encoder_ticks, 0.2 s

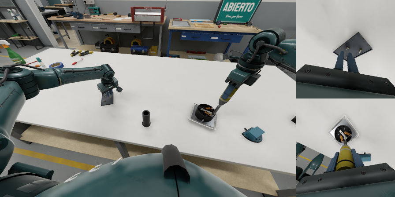R joints 90 48 -81 91 -90 100 -2, 500 -261 210, 0 0 -100, 70 -71 0, 37. L joints 83 45 -103 76 68 -72 -86, 573 365 41, 19 29 -94, -83 55 0, 13. Torso joints 350. Base. Camera 109 15 520, 69 13 -71, 18 -98 0
3074,2599,1131,3089,1028,3185,2030,37,2990,2564,879,2912,2823,1231,1074,13,350,0,0,2048

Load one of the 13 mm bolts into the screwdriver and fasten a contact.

3071,2600,1129,3088,1027,3185,2028,0,2990,2564,879,2912,2823,1231,1074,13,350,0,0,2048
